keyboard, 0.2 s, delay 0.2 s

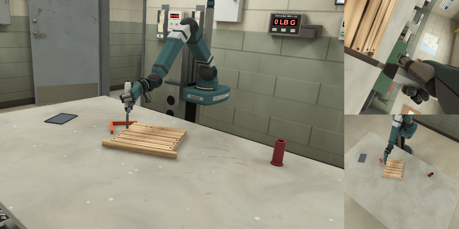R -228 344 1276, -91 33 -23, 21 -11 -97, 0, tips 65 96 79, 21 32 68, 4 33 59. Base. Camera 501, 2 29 96, 100 -6 0

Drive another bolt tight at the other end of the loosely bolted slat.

-
